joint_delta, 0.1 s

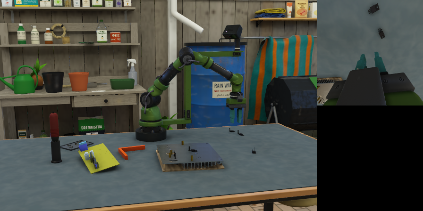R joints -47 38 42 92 -48 71 -103, 106 446 95, 0 -1 -100, -1 100 -1, 28. Camera 1863 -316 510, -97 19 -17, 19 98 -1

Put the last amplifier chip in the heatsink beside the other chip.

R448551498452465510454500
